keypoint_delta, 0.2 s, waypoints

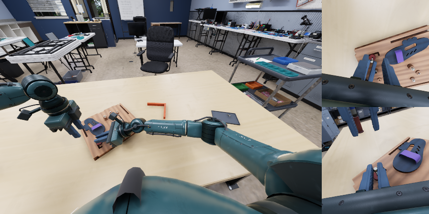R -291 443 273, -93 34 -12, -13 0 99, 11. L -341 370 265, 0 100 0, -20 0 98, 32. Base. Head -12 42. Camera 502, 0 67 75, 100 0 0

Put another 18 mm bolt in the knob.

R500503500498500510501500489 B500500500
